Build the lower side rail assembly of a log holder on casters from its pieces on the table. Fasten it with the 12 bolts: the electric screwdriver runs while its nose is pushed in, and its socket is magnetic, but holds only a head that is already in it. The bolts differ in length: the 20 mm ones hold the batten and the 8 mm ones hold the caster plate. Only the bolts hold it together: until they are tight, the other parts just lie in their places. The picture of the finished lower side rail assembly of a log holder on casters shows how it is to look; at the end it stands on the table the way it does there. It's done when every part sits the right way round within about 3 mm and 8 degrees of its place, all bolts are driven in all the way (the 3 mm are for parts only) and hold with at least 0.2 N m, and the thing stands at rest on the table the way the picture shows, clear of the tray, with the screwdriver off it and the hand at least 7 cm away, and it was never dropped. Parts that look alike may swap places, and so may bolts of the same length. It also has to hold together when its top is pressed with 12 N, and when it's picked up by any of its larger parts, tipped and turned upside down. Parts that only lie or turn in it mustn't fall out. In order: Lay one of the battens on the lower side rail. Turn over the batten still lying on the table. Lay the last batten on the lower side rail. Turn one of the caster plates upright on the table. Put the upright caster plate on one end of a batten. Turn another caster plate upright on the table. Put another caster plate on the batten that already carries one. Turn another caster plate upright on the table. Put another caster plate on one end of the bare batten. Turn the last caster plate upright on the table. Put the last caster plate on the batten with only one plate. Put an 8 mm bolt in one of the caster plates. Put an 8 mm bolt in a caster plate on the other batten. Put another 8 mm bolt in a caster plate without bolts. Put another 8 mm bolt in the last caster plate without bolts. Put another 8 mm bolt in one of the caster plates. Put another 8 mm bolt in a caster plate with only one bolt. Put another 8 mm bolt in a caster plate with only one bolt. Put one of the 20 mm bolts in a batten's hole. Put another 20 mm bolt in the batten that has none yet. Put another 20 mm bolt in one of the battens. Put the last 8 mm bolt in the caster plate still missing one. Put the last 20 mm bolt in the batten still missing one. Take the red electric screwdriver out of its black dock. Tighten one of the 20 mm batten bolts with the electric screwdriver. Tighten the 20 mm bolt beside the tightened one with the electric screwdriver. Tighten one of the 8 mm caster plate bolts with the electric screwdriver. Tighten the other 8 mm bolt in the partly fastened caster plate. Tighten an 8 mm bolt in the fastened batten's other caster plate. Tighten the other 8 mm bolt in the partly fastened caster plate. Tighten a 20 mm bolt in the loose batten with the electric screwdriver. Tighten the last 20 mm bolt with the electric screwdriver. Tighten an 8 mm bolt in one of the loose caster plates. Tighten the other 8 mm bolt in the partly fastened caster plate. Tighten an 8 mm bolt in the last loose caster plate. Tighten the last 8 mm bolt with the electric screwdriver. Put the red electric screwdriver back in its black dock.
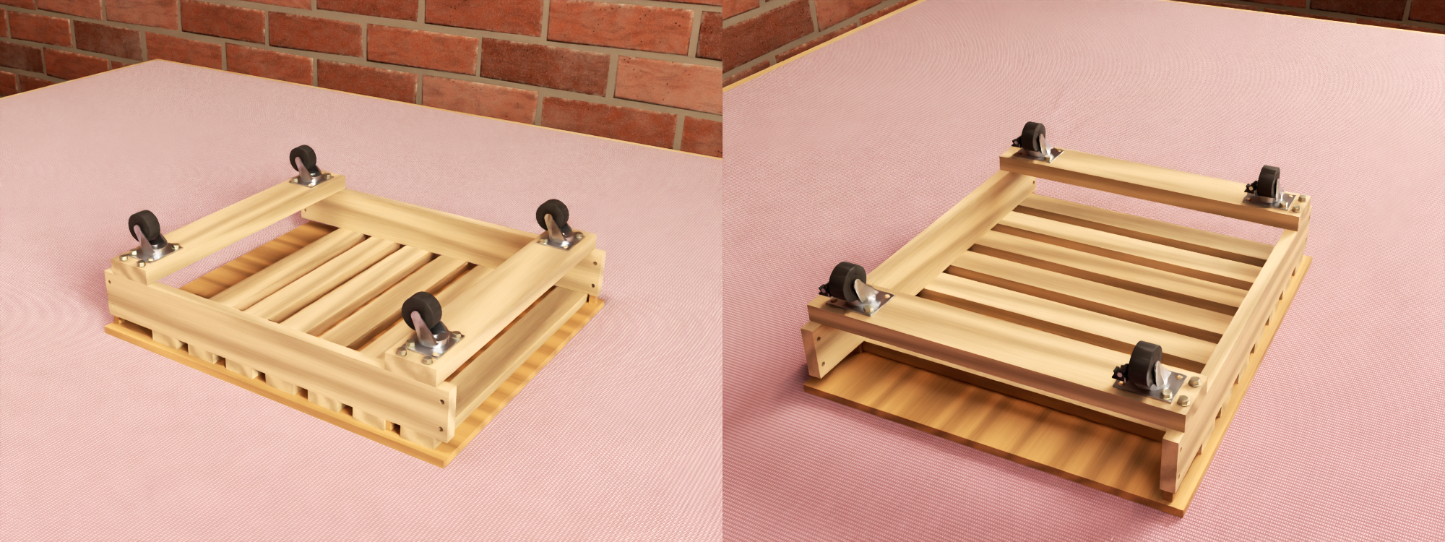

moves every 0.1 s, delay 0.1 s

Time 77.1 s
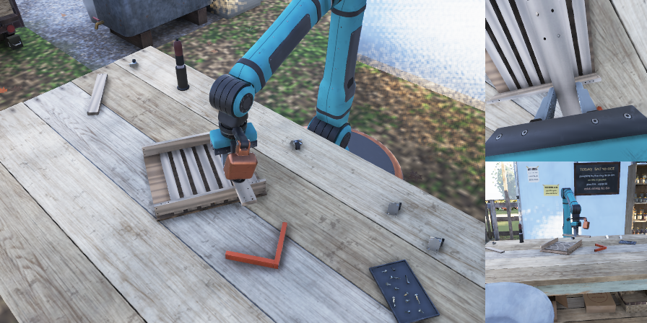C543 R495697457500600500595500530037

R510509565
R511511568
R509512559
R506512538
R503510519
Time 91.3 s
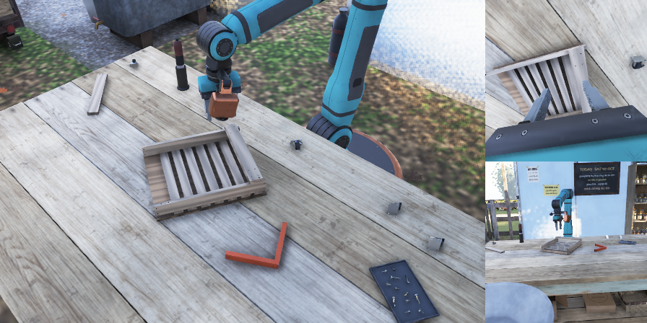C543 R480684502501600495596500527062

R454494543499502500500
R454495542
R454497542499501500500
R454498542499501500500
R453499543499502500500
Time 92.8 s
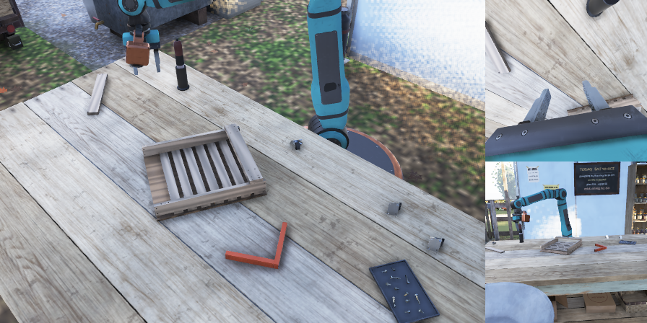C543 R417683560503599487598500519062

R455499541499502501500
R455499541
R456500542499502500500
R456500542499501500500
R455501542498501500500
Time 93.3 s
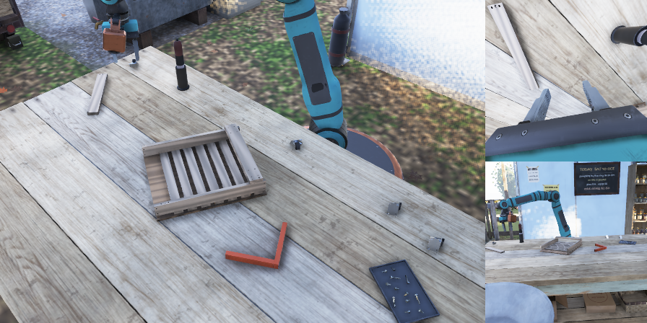C543 R396683580503599485599500517062

R455501541498502500500
R454503541
R455505540499502500500
R459506538499502500500
R463507535
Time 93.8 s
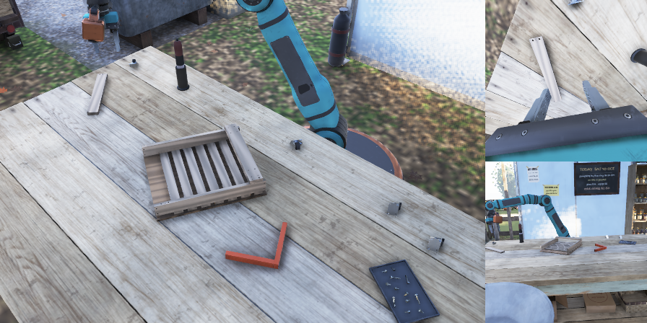C543 R375684599503598482599500514062

R471506528499501500500
R477506522499501500500
R485504515498502500500
R489504512
R493503508
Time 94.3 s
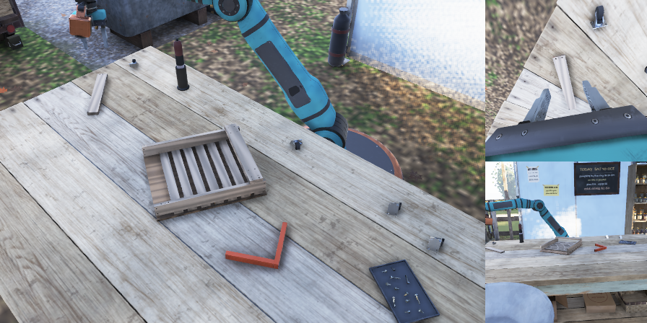C543 R363688610503598480599499512062

R496504505
hold
hold
hold
hold
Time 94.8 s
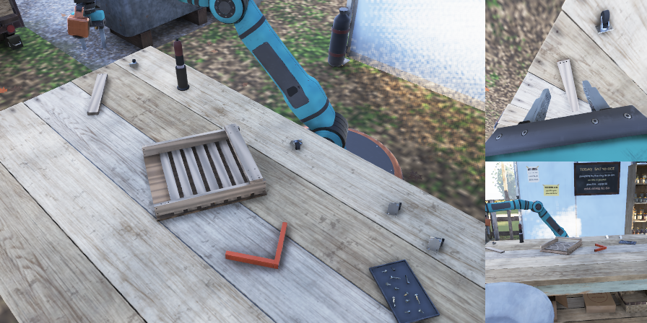C543 R361689612503598479599500512062

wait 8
R501500500499501500500
R501506500495501500500
R501514500491500499500
R501524500485500498500
R501532500479500497500
R502534501473500497500
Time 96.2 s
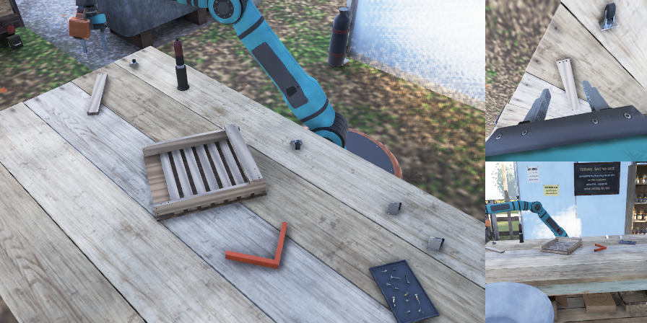C543 R361696612504594467599500511062

R502532501470500497500
R502526500470500497500
R501520500473500497500
R501514500479500498500
R502510500486500499500
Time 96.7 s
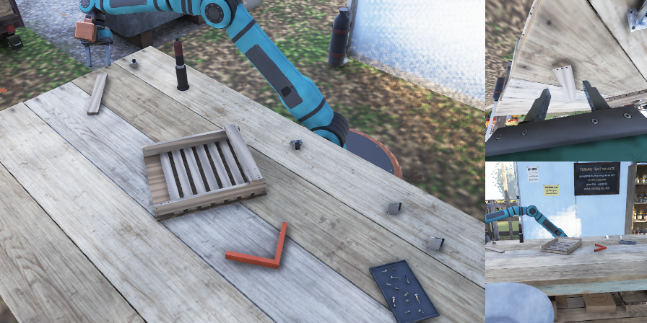C543 R361709612508571430599500511062

R502507500493500499500
R502505500
R501503500499500500500
hold
hold
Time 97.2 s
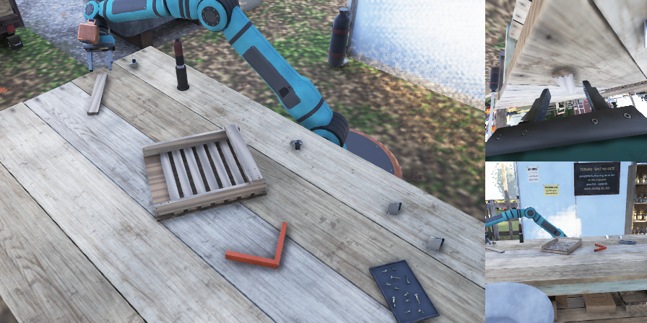C543 R361713612508564424599500511062

hold
hold
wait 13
R501502500
R501506500
R501509500
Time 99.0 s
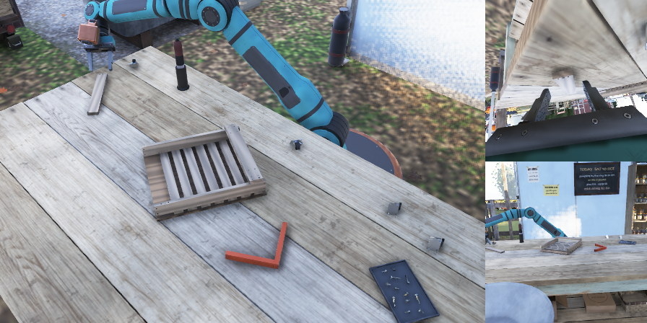C543 R361714612508564424599500511062

R501509500
R501507500
R501506500
R501505500
R501504500
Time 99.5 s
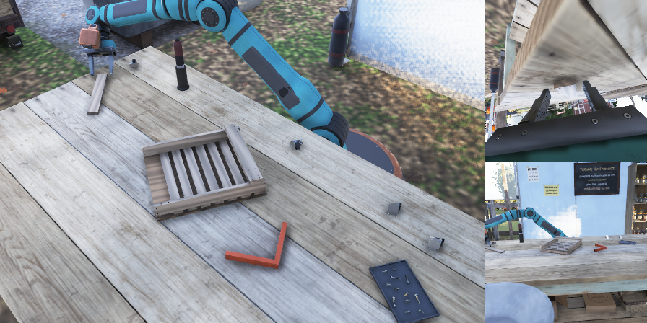C543 R361718612508564424599500511062

R501502500
R501501500
R501500500500500500495
hold
R501499500500500500495
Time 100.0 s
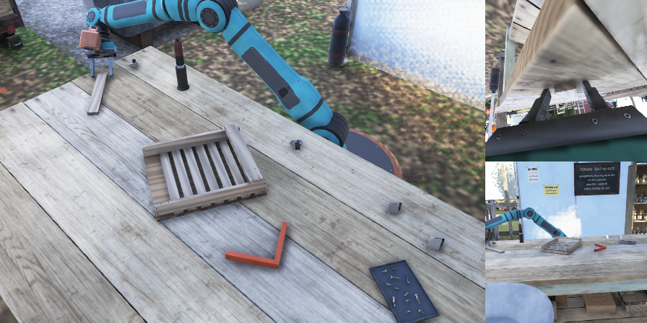C543 R361719612508564423599500511057

R502498500500500500495
hold
R501498500500500500495
hold
R501499500500500500495
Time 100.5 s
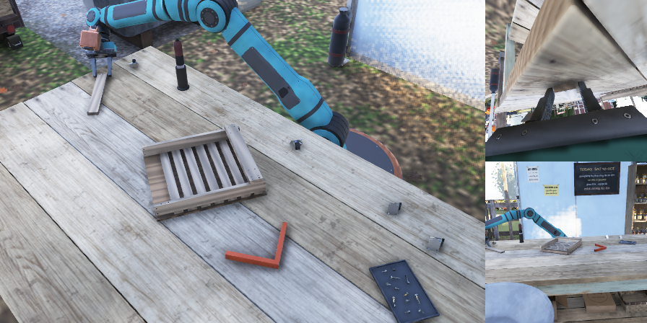C543 R361719612508564423599500511047

hold
R502498500500500500495
R501498500
R501498500500500500495
hold
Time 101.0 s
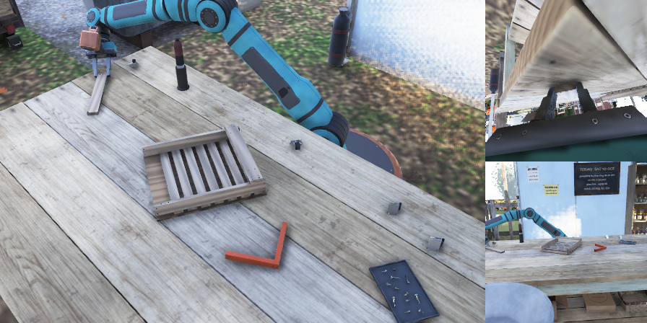C543 R361719612509564424599500511038

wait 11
R501496500501500501500
R501490500504500501500
R501481499508500501500
R502470498512500502500
R502461497516500502500
R502453498519500503500
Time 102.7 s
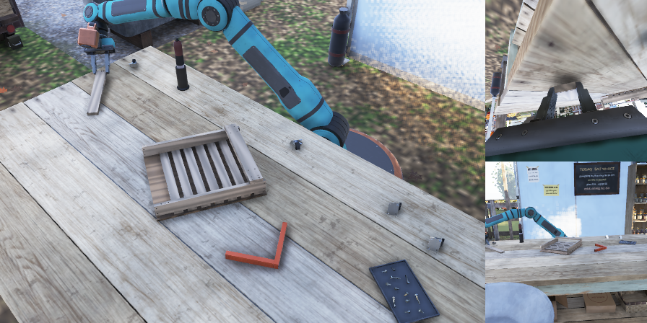C543 R361713611508572431599500511038

R501450499522500503500
R500447501524500503500
R500446504526500503500
R500446507528500504500
R501446510529500504500
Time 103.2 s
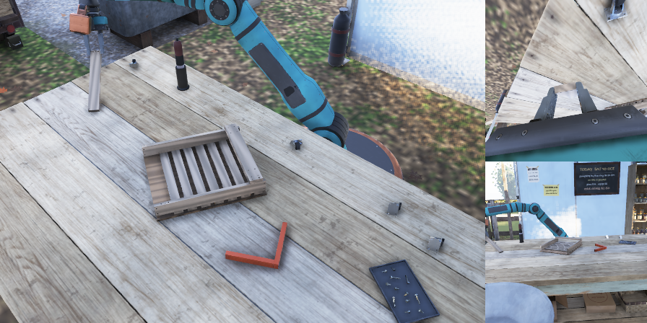C543 R361690612505592462599500511038

R501447511531500504500
R500450511532500504500
R500455510533500504500
R500461507533500504500
R501468503533500504500
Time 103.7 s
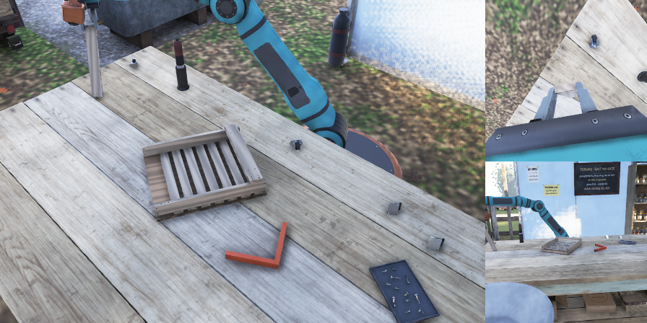C543 R360668617499599511599500511038

R502475496533500504500
R503483489534500504500
R504490480535500504500
R505497470534500504500
R505503461531500504500
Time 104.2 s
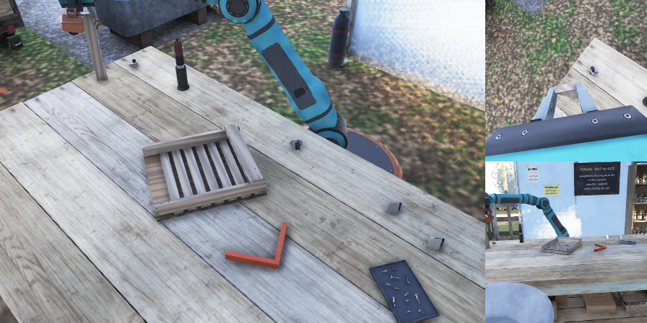C543 R361660613494580560599499510038

R506508455526499503500
R507513453519499502500
R508516452
R508518452502500500500
R507523453495501499500
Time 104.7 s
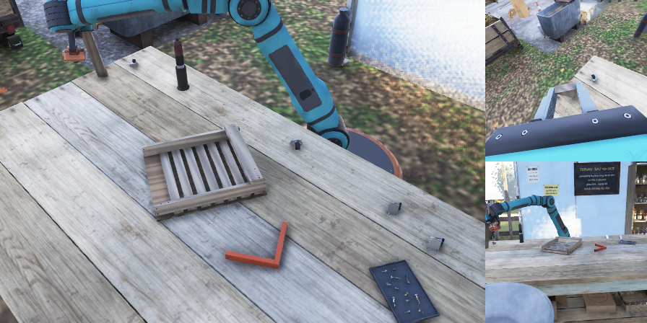C543 R363664592491556583599500511038

R506527454491501499500
R506530455487500498500
R506532457483500498500
R506534460479500497500
R506536463477500497500
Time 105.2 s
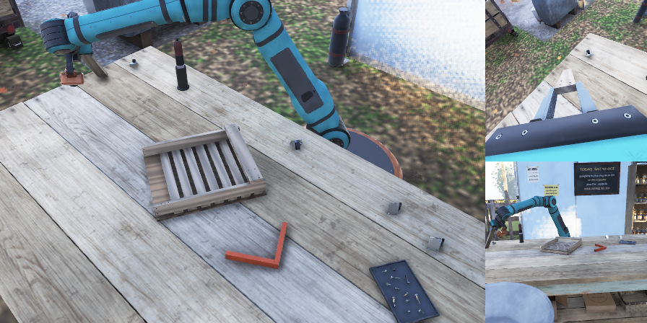C543 R365678572493569572599500511038

R505538466476500497500
R505541468475500497500
R504544472474500497500
R504546475475500497500
R503547479477500498500
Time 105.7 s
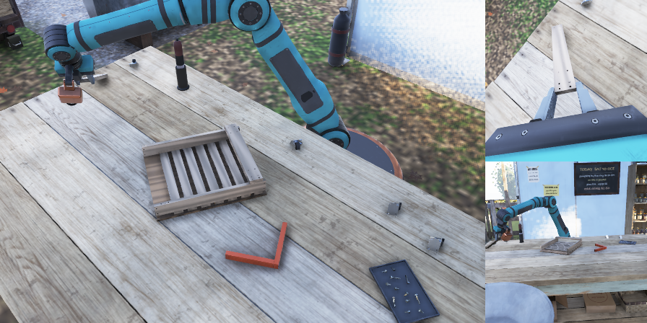C543 R367697557496590543599499511038

R502546483481500498500
R502541488485500499500
R502533492490500499500
R503523496494500500500
R502516498496500500500
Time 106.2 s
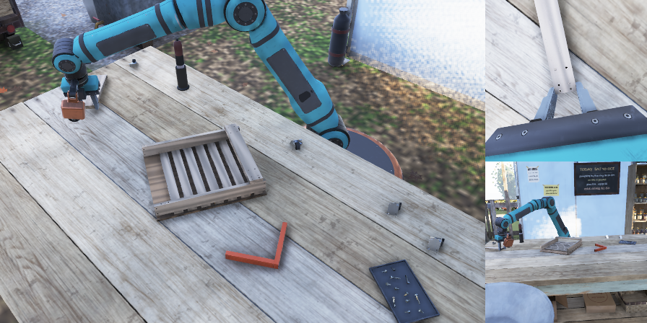C543 R367716550498598520599500511038

R501511499
R501508499498500500524
hold
hold
hold
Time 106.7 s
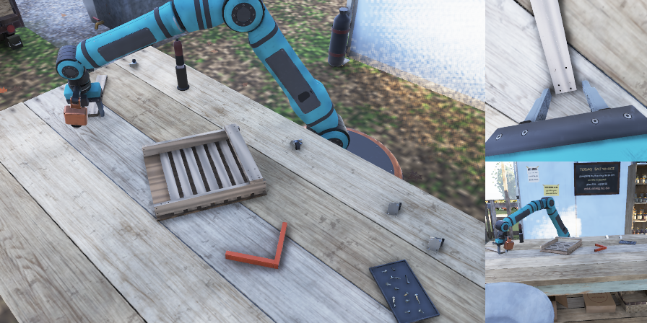C543 R367721549498599517599500511062

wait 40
R501496501
R501493501
R501488502
R501483506499500500500
R499477516498500499500
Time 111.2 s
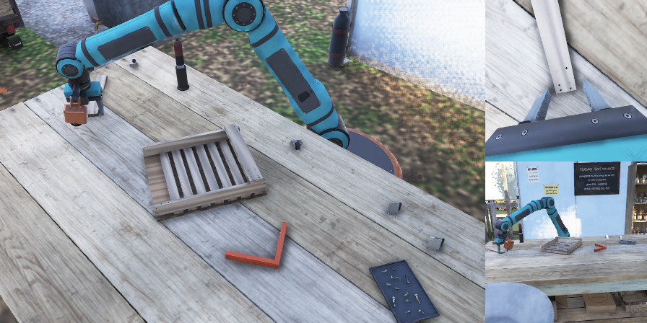C543 R367719550498599517599500511062

R497472529497500499500
R496471541497500500500
R496472550497500500500
R495473554497500500500
R494475555496500499500
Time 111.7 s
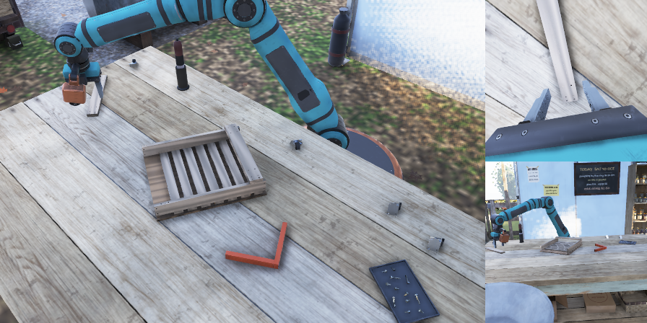C543 R366707566499599512599500511062

R494476556496500500500
R495477555497500500500
R496477550497500500500
R497479543497500499500
R497481533497500499500
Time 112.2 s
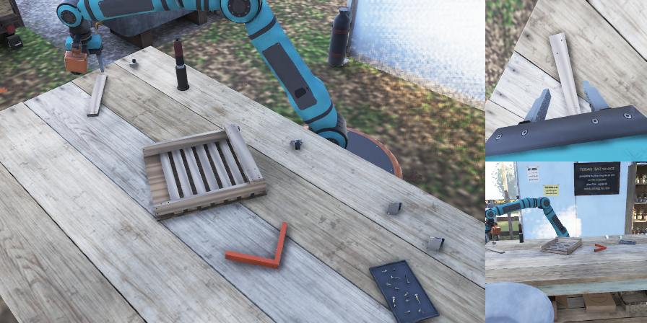C543 R363697590499600506599500512062

R497484525497500500500
R499487517497500500500
R500490512497500500500
R500494508
R500498505499501500500
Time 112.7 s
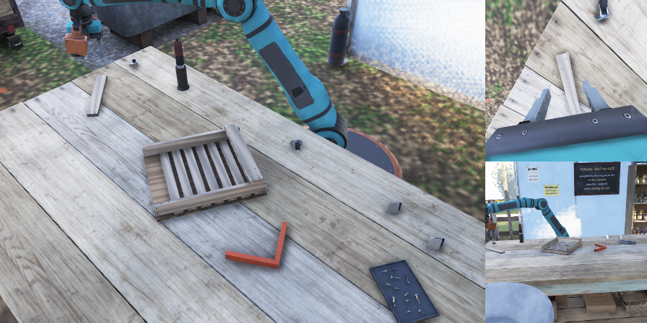C543 R362691600500600500599500512062

R501500502
hold
hold
hold
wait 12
R502503497
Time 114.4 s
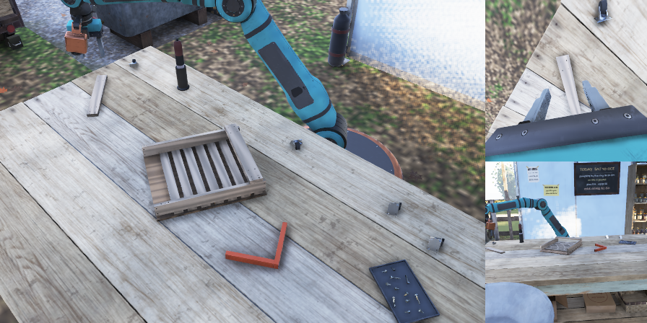C543 R362691601500600500599500511062

R502510492
R503519482
R504526472
R506530465
R506531463
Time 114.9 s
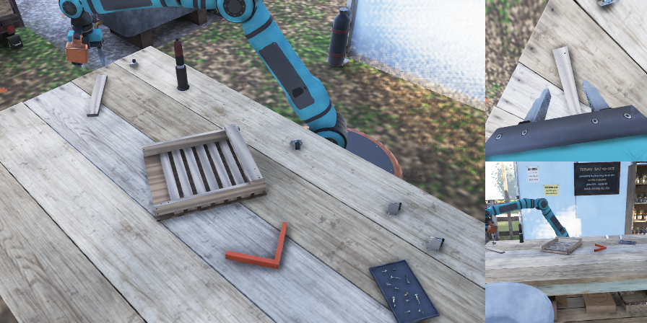C543 R363701592500600500599500511062

R505528469
R504523476
R503518485
R503514491
R501510495
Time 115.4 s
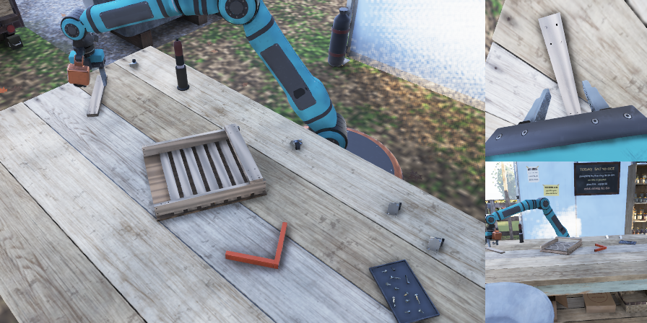C543 R364712582500600500599500511062

R501508498
hold
R502501500
hold
hold
hold
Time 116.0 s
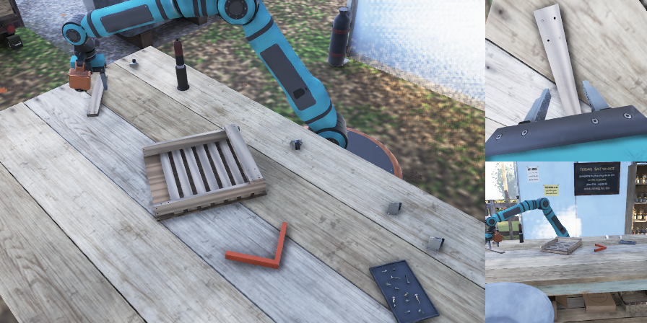C543 R364715581500600500599500511062

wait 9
R501499500
R501503500
R501508500
R501510500
R501509500
R501506500
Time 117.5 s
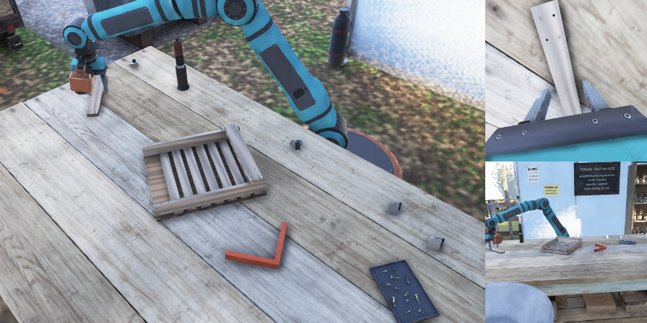C543 R364718581500600500599500511062

R501505500
R501504500
R501503500
R502502500
R502501500
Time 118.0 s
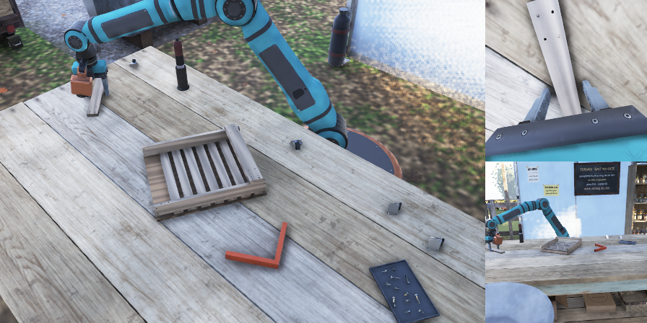C543 R364721581500600500599500511062

hold
hold
R501498500500499500460
R501498500500499500460
R501498500500500500460
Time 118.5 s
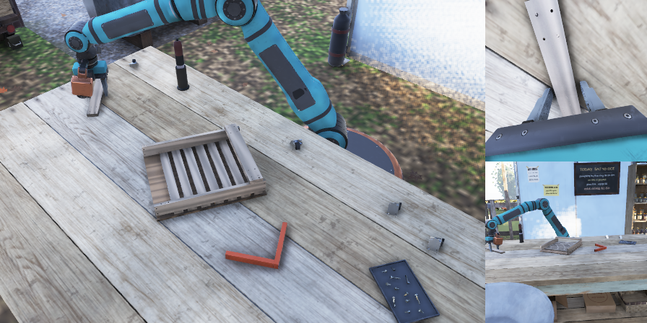C543 R364721581500600500599500512037

R501499500500500500463
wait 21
R501498500
R501496500
R501492499
R503487496
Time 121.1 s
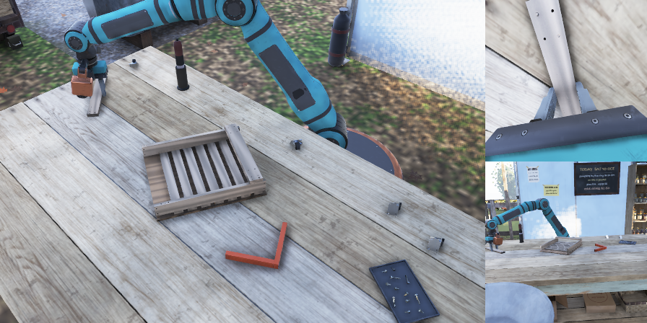C543 R364721581501600500599499512037

R506482490
R512478479
R517475468500499500500
R522475457500498500500
R525477450
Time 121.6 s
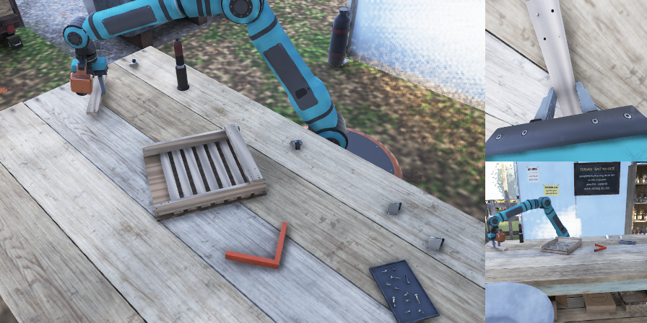C543 R369712570500600500599500513037

R528481446499498500500
R529485444499498500500
R530488443499498500500
R529491443500498500500
R529493443500498500500
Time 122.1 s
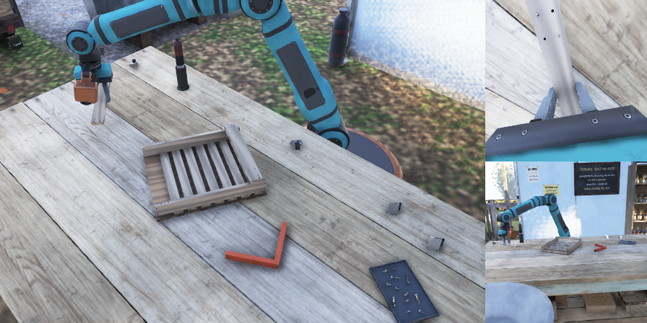C543 R381706545500600500599500516037

R529494443499498500500
R530494444499498500500
R530494444499498500500
R529495444
R529495443500498500500
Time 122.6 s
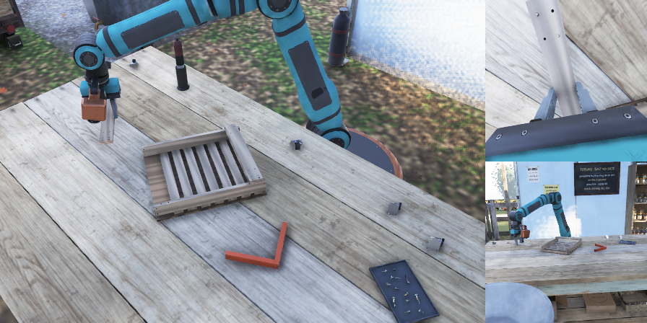C543 R394704518500600500598500519037

R529495443
R530494443499498500500
R530494443499498499500
R529495443499498499500
R529495443499498500500
